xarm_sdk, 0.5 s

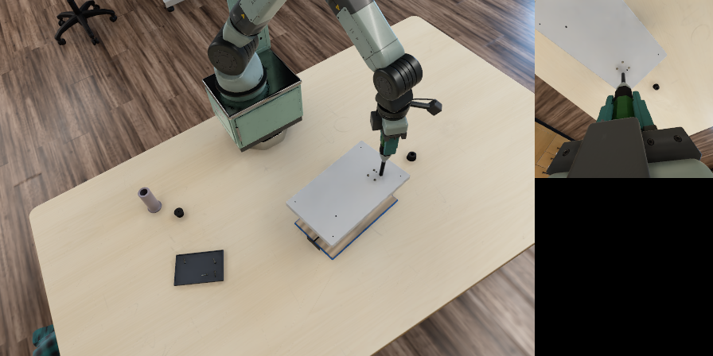R 464 153 282, 2 4 -100, -89 46 0, 32. Camera 894 -322 1084, -53 18 -83, 49 86 -13
arm.set_servo_cartesian([464.1, 152.9, 282.1, 179.8, 2.3, -117.2])
arm.set_gripper_position(286)

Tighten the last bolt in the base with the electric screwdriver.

arm.set_servo_cartesian([467.4, 127.6, 292.5, 180.0, 3.0, -117.7])
arm.set_gripper_position(4)
